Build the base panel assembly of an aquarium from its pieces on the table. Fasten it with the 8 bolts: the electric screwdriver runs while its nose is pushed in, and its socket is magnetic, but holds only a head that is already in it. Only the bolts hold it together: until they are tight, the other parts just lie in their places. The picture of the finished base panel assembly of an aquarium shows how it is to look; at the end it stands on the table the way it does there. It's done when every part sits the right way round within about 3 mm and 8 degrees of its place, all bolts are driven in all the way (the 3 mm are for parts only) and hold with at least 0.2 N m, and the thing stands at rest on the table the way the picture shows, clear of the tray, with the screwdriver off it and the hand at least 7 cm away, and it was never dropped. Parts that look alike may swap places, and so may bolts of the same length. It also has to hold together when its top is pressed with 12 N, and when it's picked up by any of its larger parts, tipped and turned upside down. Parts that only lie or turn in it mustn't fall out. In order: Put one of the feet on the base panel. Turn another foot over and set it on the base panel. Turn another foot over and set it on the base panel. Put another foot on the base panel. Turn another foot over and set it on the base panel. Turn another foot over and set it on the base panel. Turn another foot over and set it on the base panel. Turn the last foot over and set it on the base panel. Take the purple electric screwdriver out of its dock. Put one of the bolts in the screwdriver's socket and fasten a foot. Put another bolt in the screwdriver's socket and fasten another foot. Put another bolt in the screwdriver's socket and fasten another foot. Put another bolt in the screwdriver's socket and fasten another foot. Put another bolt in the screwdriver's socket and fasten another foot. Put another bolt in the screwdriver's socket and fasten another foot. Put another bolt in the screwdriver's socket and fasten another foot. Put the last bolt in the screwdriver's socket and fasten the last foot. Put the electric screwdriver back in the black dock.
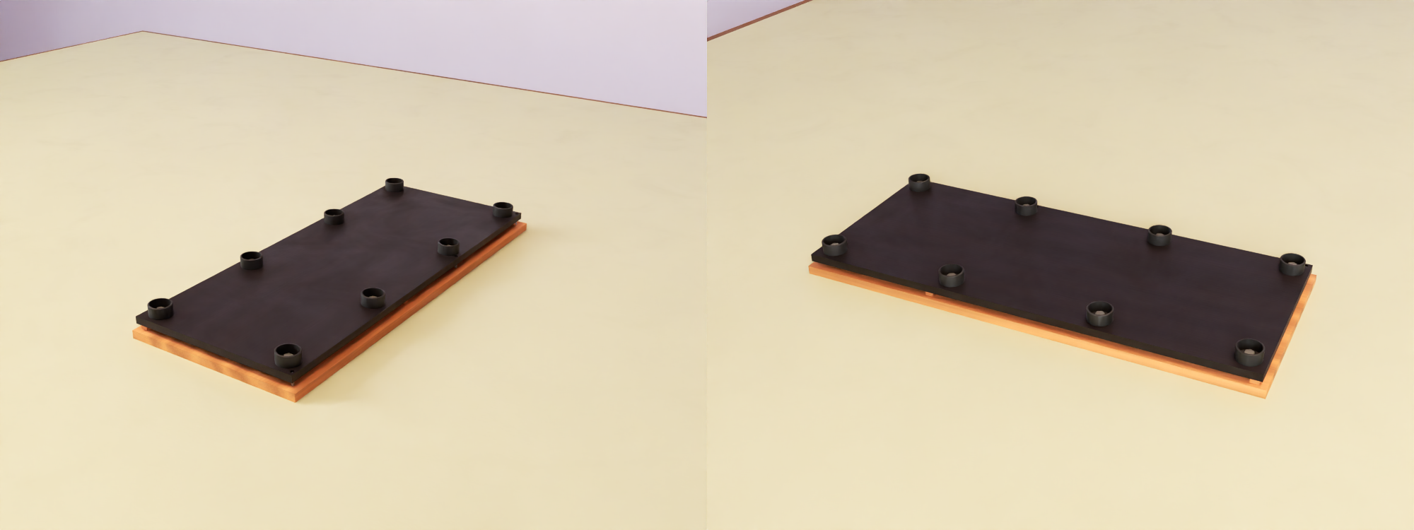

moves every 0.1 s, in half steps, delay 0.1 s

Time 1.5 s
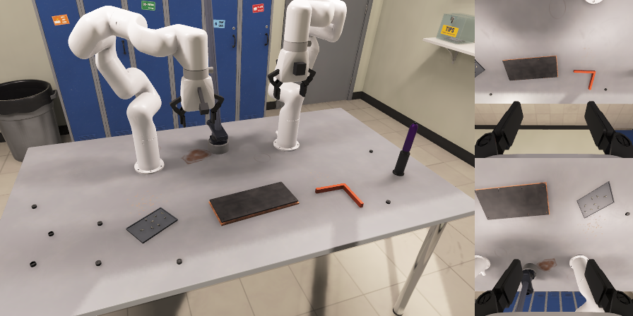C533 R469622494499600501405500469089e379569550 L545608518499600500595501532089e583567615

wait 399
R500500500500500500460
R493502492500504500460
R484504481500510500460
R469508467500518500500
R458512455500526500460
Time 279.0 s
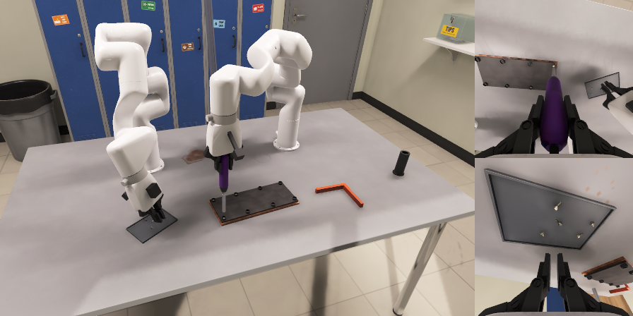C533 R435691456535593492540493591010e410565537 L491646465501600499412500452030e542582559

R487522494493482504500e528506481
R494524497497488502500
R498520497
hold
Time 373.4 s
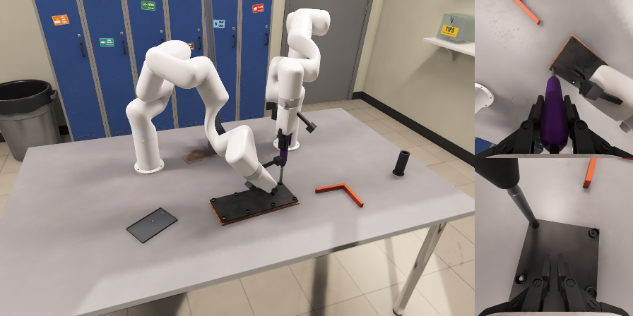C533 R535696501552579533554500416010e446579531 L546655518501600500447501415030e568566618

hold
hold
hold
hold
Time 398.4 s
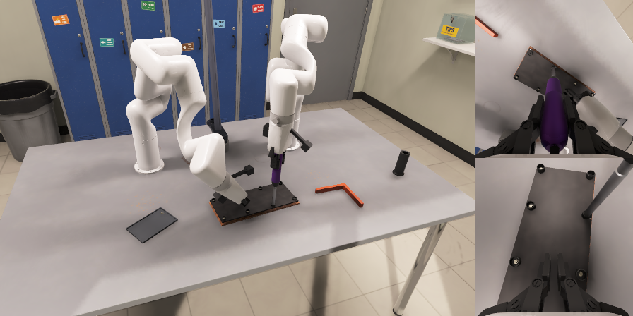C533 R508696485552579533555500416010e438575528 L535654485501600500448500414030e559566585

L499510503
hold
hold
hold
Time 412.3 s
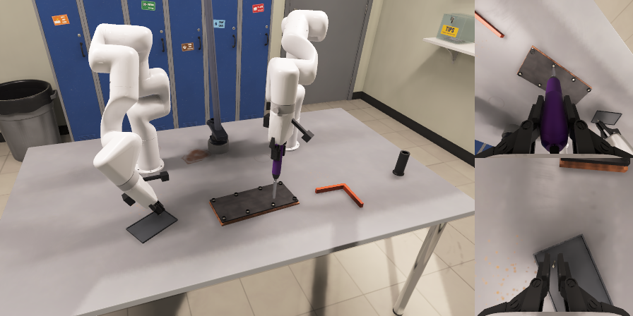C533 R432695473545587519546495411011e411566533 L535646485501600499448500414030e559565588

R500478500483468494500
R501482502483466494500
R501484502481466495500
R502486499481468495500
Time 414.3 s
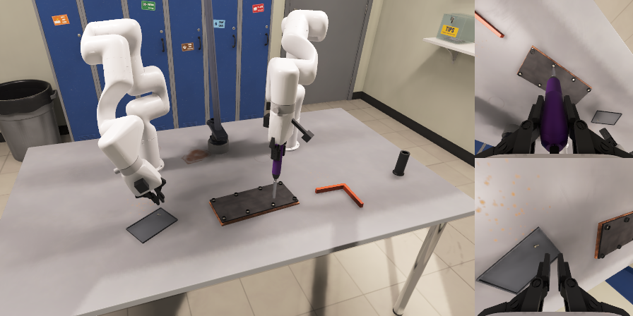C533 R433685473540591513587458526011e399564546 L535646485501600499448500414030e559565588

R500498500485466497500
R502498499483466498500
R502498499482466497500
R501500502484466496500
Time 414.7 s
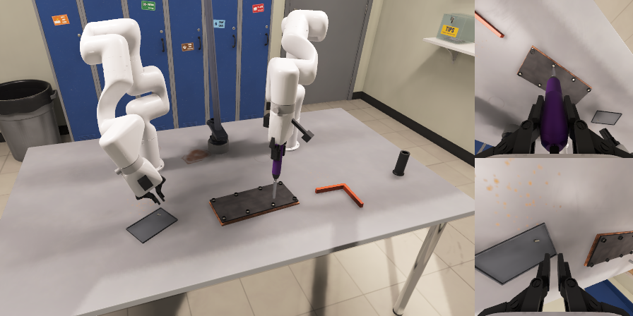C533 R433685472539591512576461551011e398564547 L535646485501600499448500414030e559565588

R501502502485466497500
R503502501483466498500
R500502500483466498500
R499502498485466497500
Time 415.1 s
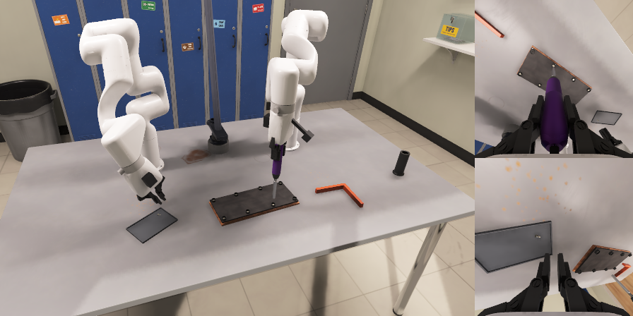C533 R434685473538592511560467573011e396564548 L535646485501600499448500414030e559565588

R502504499485464497500
R502504499486466499500
R501506502484464500500
R500506500483466498500
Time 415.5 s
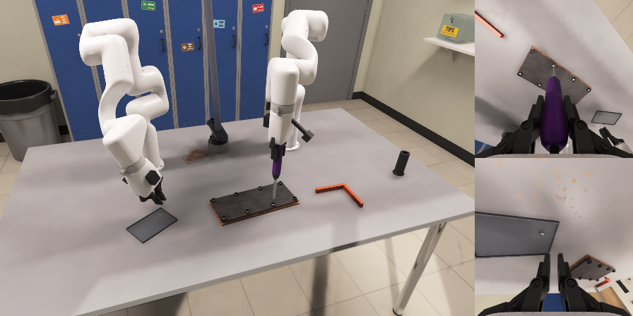C533 R434686472536593510539475589011e396565548 L535646485501600499448500414030e559565588

R501506502485466497500
R502506499485466497500
R502510499486464499500
R500512500486464499500
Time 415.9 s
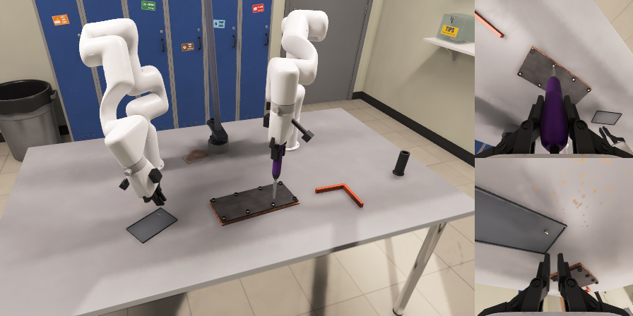C533 R434687472536593508515486598011e395565548 L535646485501600499448500414030e559565588

R502514499486466499500
R500520500486468499500
R503526501488472500500
R500532500491480501500
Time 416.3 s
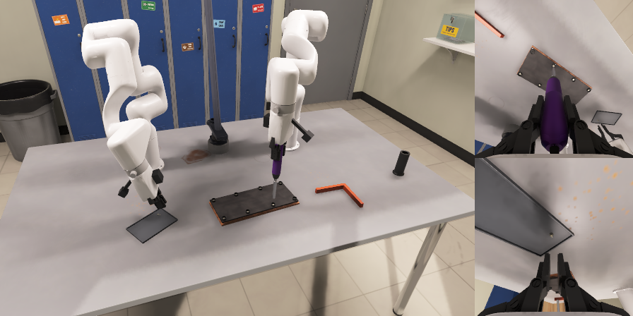C533 R434691472534594507491496599011e397564545 L535646485501600499448500414030e559565588

R501530502493488500500
R498524501497496499500
R500516500
hold
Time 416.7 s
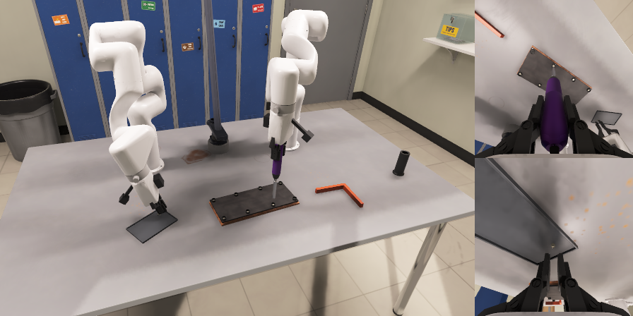C533 R434696473534594507483499599011e404564540 L535646485501600499448500414030e559565588

hold
hold
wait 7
R500502500
R500506500
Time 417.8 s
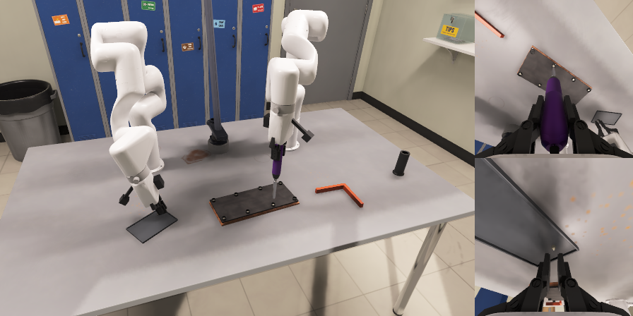C533 R434697472534594507483499599011e406565539 L535646485501600499448500414030e559565588

R500510500
R500512500
R500510500
hold
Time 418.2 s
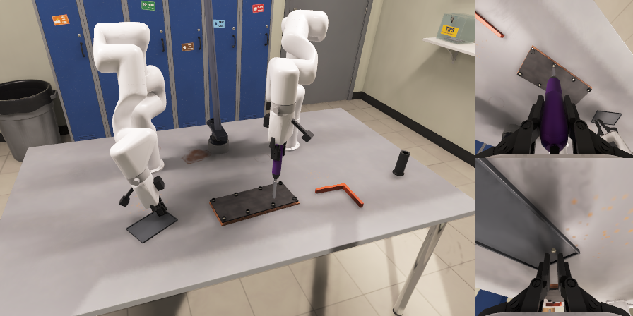C533 R434699472534594507484499599011e409565538 L535646485501600499448500414030e559565588

R500502500
R500502500500500500489
hold
hold
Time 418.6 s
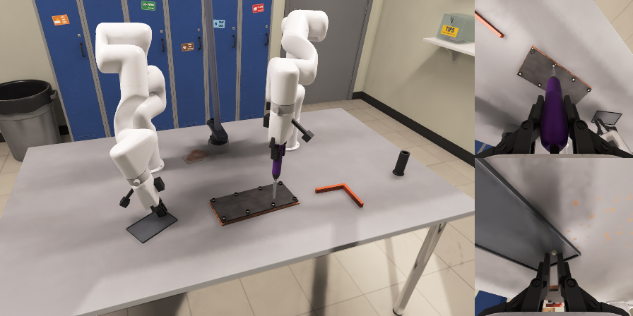C533 R435699472534594507483499599011e411565537 L535646485501600499448500414030e559565588

hold
hold
R499498503
hold
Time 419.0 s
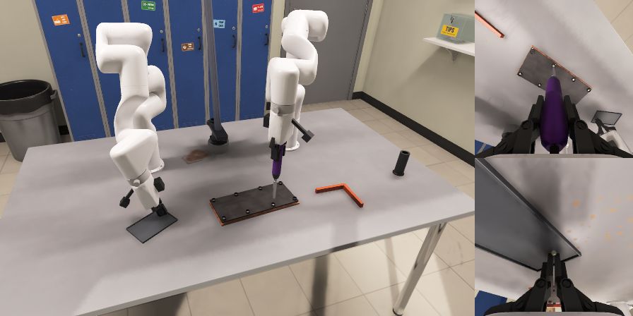C533 R434699472534594506483499599002e411565537 L535646485501600499448500414030e559565588

R500502500
hold
hold
R500502500
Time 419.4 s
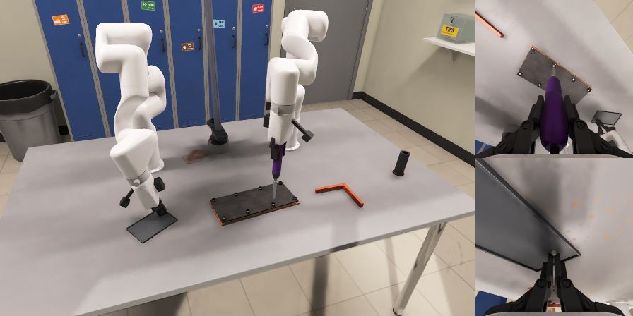C533 R434699472534594507483499599002e411565537 L535646485501600499448500414030e559565588

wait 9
R500500500
R500494500 L500492504
R501486502 L502482511
R505478501502506499500 L502468524500502500500
R514476501506510499500 L503462537500504500500
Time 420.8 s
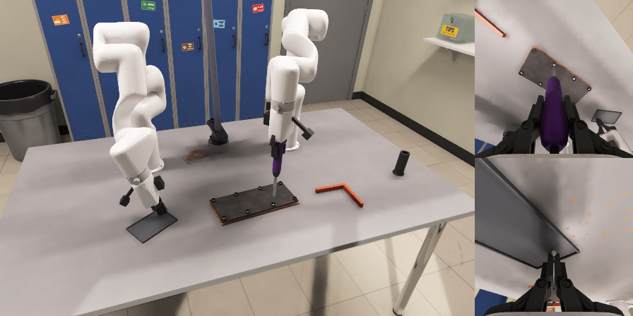C533 R435697473534594507484499599002e408565538 L536643486501600499448500414030e560565589

R527478503511518498500 L506458550500504500500
R537484504515524498500 L508458553500504500500
R542492508517530497500 L506466543500504500500
R546494508520532498500 L504478527
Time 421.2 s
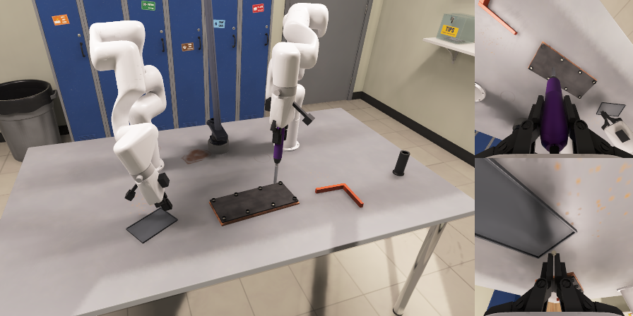C533 R440694473536593509498491600002e404564541 L537635496501600498446499416030e562564599

R546496508521534497500 L502488515502502499500
R547494505521534497500
R543496507520532498500
R548494507520532498500
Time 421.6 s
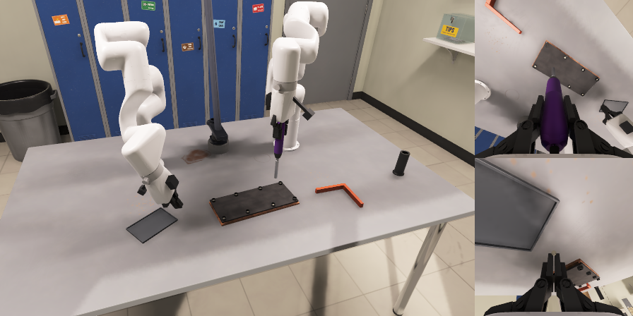C533 R450693475541590514522476595002e408565539 L537633499501600499445500417030e563564603

R545496506521532500500
R544496509523532500500
R548494507523532500500
R546496508523532500500
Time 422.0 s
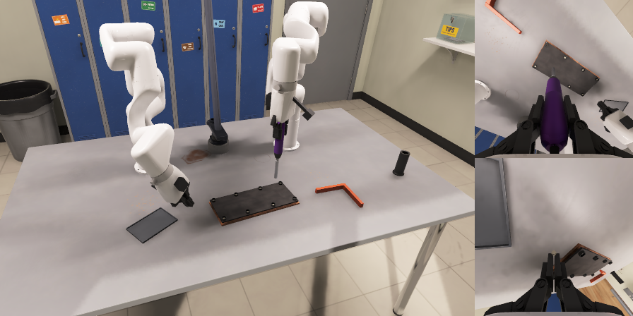C533 R459692476544588518543462582002e413565538 L537633499501600499445500417030e563564603

R545496506522530501500
R545496506523530500500
R545494506523530500500
R546496508524530502500e531506498
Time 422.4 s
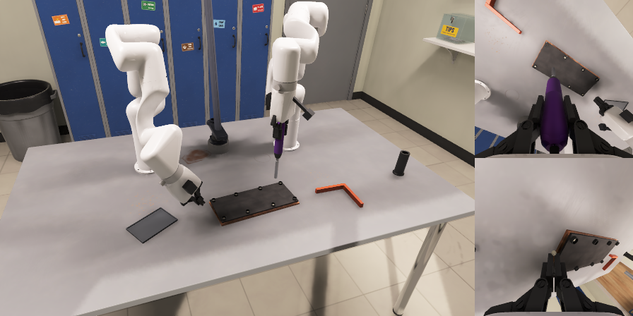C533 R469691477548585522559450563002e418566537 L537633499501600499445500417030e563564602

R548494507524532502500
R545496506524530502500
R544496504524530502500
R546496508525528504500
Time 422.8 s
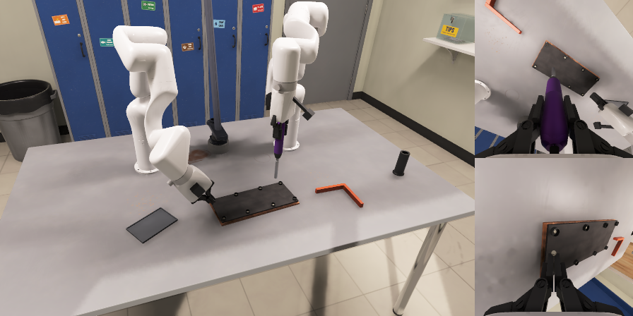C533 R478690479552581526572442539002e424567536 L537633499501600499445500417030e563564602

R543496507525528504500
R545496506525530504500
R543498507525528504500
R546496508526528505500
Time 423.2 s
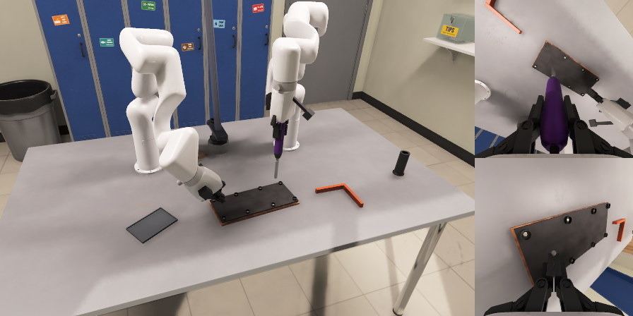C533 R488690480555578529579439512002e429569535 L537633499501600499445500417030e563564603

R546496508526528505500
R548494507528528504500
R545496506528526504500
R544496504526526505500e528514500
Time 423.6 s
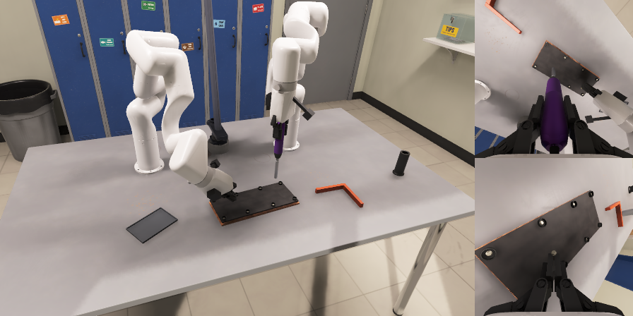C533 R498689482559574533581443484002e434571534 L537633499501600499445500417030e563564603

R548496507527526507500
R546496508527526507500
R544494504527526507500
R546494508529526506500
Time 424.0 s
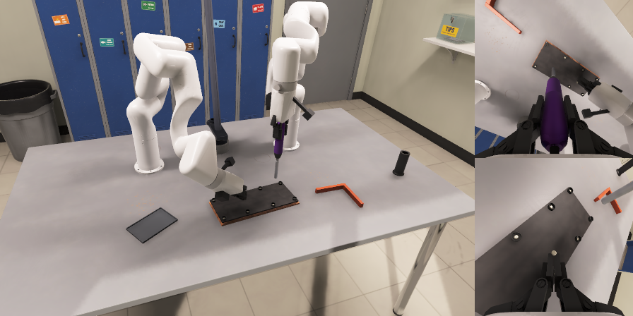C533 R507688483562570536578453458002e440574534 L537633499501600499445500417030e563564603

R546494508530524508500
R543496507530524508500
R545496506528524509500
R545496506528524509500
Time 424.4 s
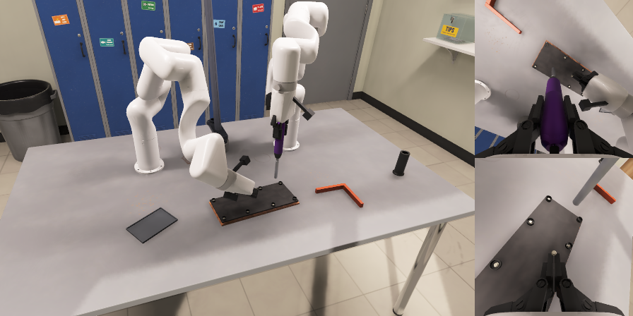C533 R517687484564565540571469437002e444577532 L537633499501600499445500417030e563564603

R547494505530524508500
R546494508530522508500
R544496509526520508500
R545496511523516507500
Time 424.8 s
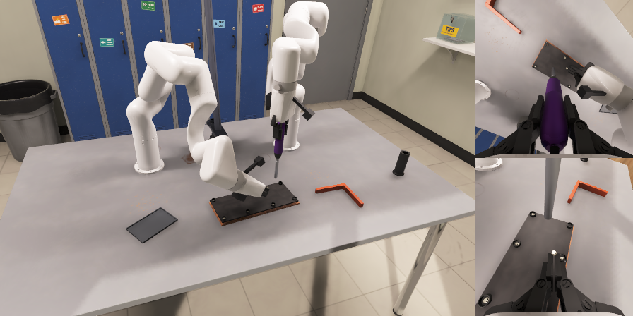C533 R526686486567561543560488421002e448580531 L537633499501600499445500417030e563564603

R544496516517512506500e520512507
R538494517511508503500
R531494517
R519498512
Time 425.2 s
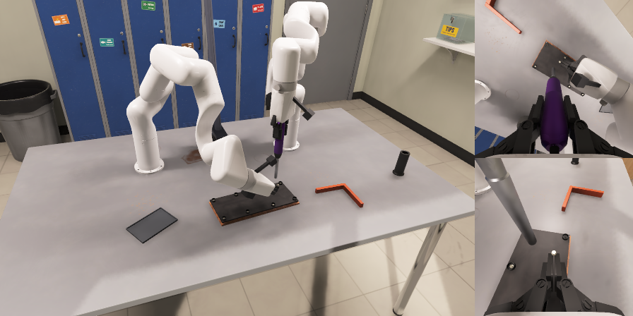C533 R535685489568558544554500416002e451582532 L537633499501600499445500417030e563564602

R510496506
hold
hold
hold
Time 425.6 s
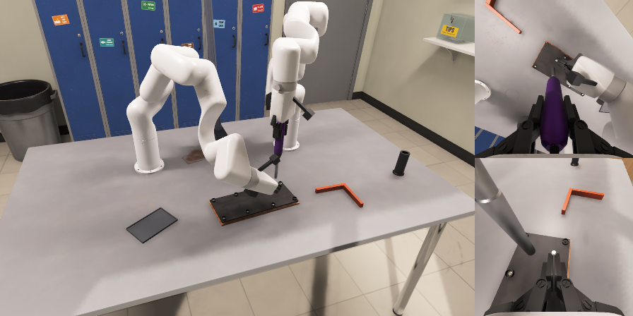C533 R537684490568558544554500416002e452582532 L537633499501600499445500417030e563564603

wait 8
R497500502
R493500508500498500500
R488498516
R486498524500496500500
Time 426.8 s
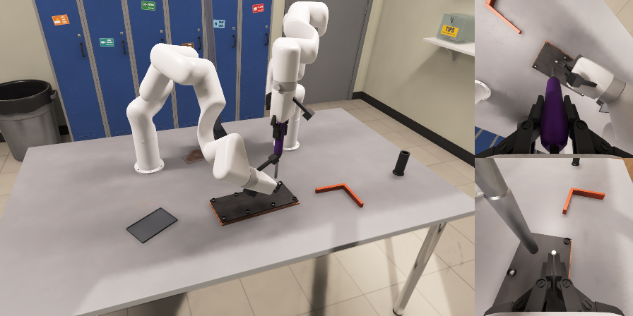C533 R536684491568558544555499416002e451582533 L537633499501600499445500417030e563564603

R485498525
R487496521
R492494514
hold
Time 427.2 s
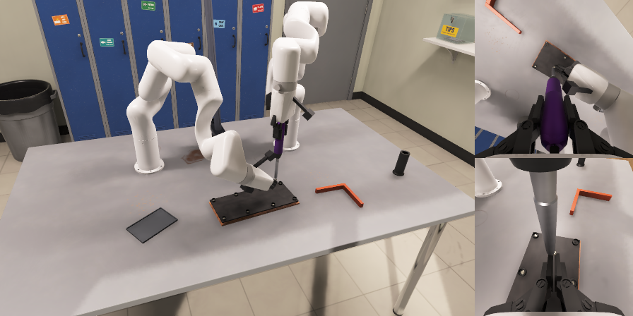C533 R533684495568558545556499417002e448579534 L537633499501600499445500417030e563564602

R498496501
hold
R499496498
R500496500
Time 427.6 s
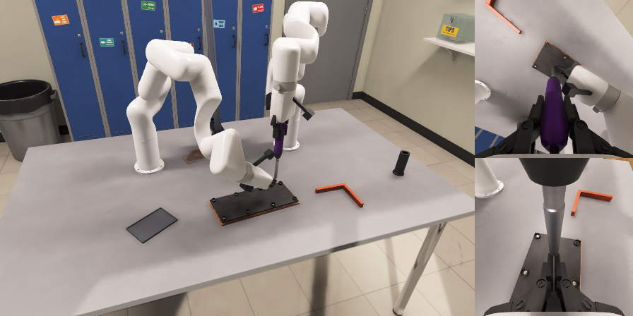C533 R533683496567558545556500417002e447578535 L537633499501600499445500417030e563564603

hold
R500494500
R500496500
hold
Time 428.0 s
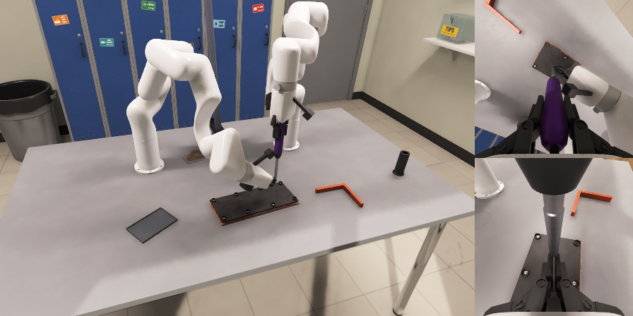C533 R533682496567558545556500417002e447578535 L537633499501600499445500417030e563564603

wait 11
R500500500500500500514
R500500500500500500504
R496500498
R492502493
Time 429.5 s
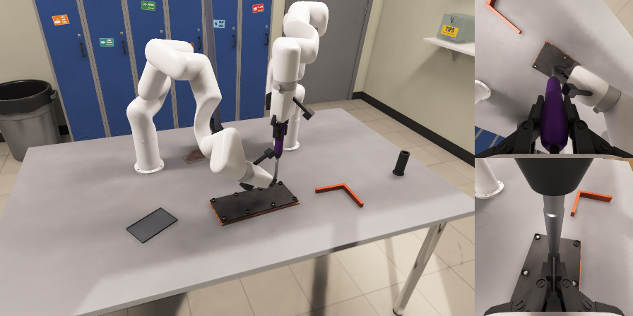C533 R533682496567558545556500417002e447578535 L537633499501600499445500417030e563564602

R484510488499500503500
R480516489497500506500
R483520491492500514500 L506498499
R490524494486502520500 L516500495
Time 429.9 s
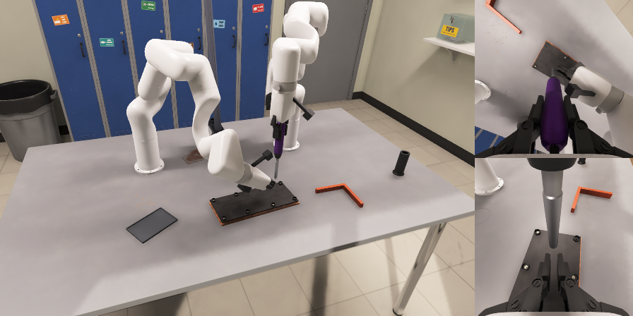C533 R530683494566560545556500417010e447578534 L537634499501600499445500417030e563564602

R500530500484502523500 L533506493
R505536504482504524500 L549514488
R507538505486502520500 L559524486
R508536507491502512500e525516515 L558536485
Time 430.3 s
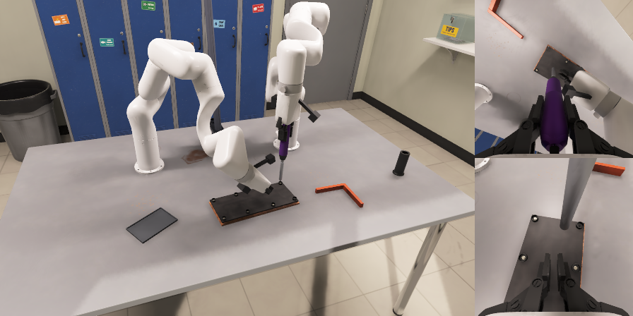C533 R529689494556574537555500416010e449578538 L543635498501600499445500417030e563564602

R504530502495502507500 L550546487
R504518502 L545552490
R500508500 L528544493
R500504500 L516540495500500500500
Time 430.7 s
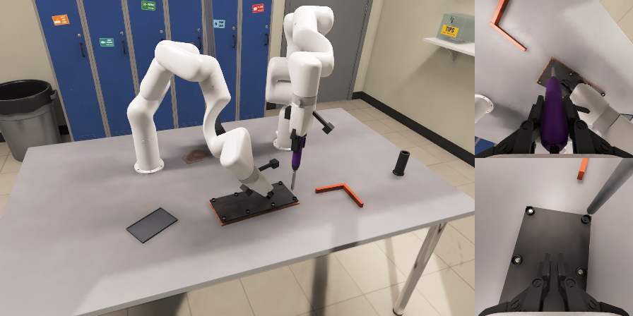C533 R531695495552579533554500416010e452581540 L554644495501600499445500417030e563564600

L506530499
L503516501
L500506500
hold
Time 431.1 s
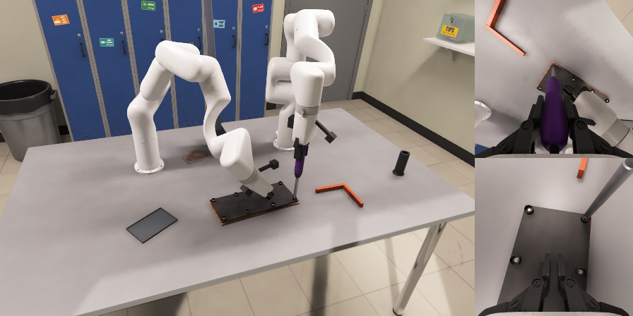C533 R531696495552579533554500416010e453581540 L557651494501600499445500417030e563564598

hold
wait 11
R500502500 L500500500
R500504500
L500504500
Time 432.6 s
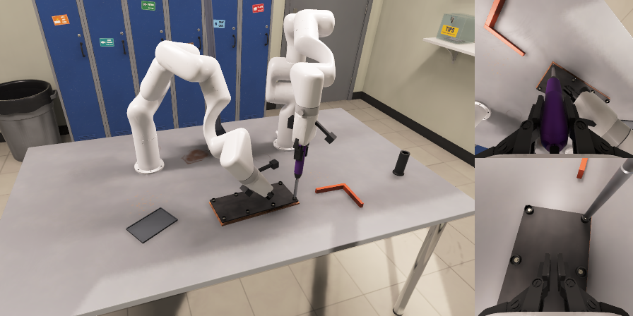C533 R531696495552579533554500416010e453581540 L557652494501600499445500417030e563564598

L501504497
L500506500
L499502498
hold
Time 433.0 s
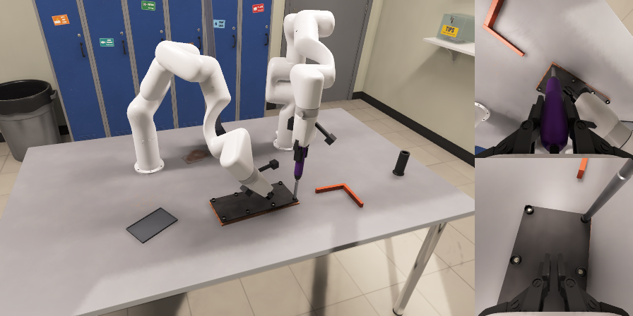C533 R531696495552579533554500416010e453581540 L557653494501600499445500417030e563564597

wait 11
R498506501
L500500500
R498508501
L501502502
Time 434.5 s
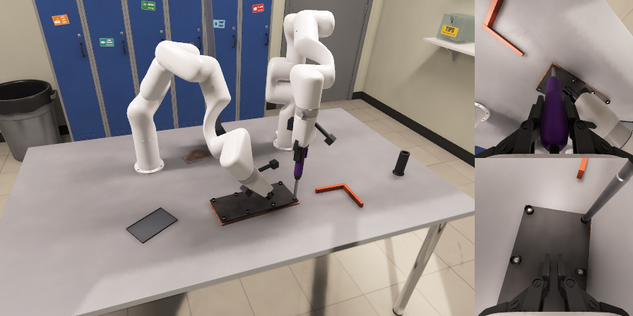C533 R531696495552579533554499416010e453581540 L556653494501600499445500417030e563564597

hold
L500502500
hold
hold
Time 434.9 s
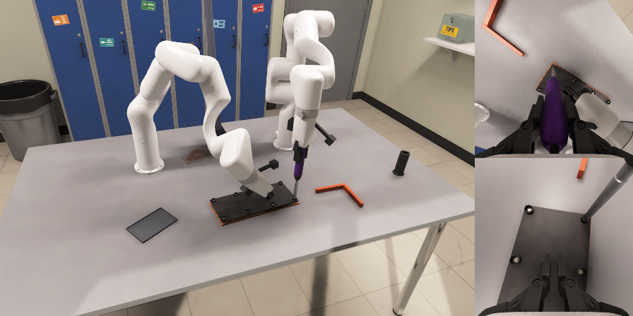C533 R531696495552578533554499416010e453581540 L557653494501600499445500417030e563564597

hold
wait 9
L500504500
L500506500
L500510500
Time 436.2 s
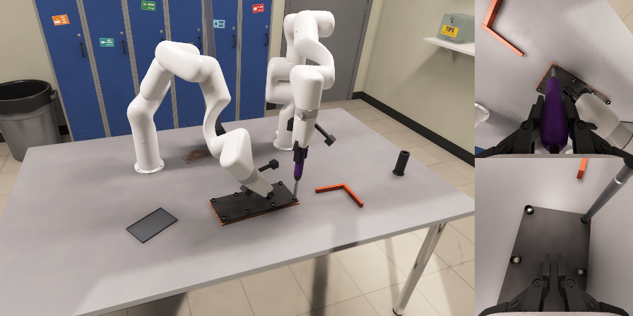C533 R531696495552578533554499416010e453581540 L556654494501600499445500417030e563564597

L500512500
hold
hold
hold
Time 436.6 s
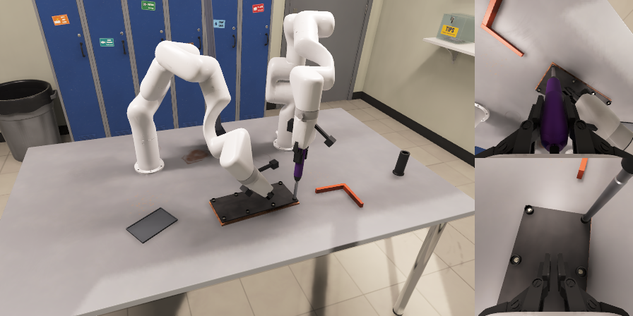C533 R531696495552578533554499416010e453581540 L556654494501600500445500417030e563564596

hold
hold
hold
L499510503
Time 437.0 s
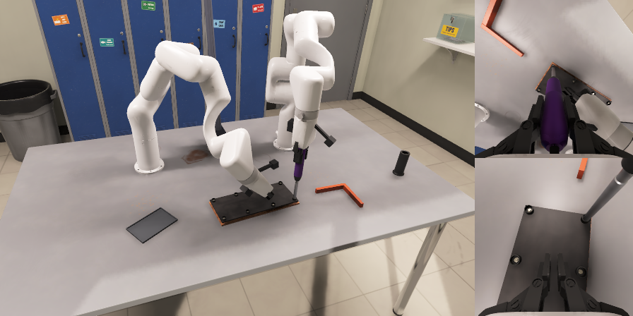C533 R531696495552578533554499416010e453581540 L556654494501600500445500417030e563564596

hold
hold
hold
hold
